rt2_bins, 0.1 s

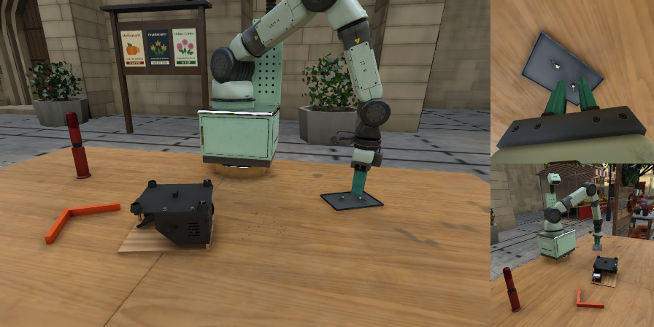R 172 394 38, -1 -3 -100, -95 32 0, 26. Camera 934 229 353, -92 -21 -32, -22 97 0

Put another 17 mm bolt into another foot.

0 128 128 127 128 128 129 222
